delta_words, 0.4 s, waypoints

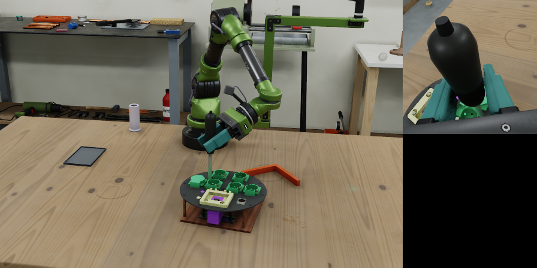R 17 521 1278, -81 50 -32, -36 0 93, 36. Camera 1466, 0 36 93, 100 -1 0

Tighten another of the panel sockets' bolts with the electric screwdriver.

R down 5 tipaway 0 close 36
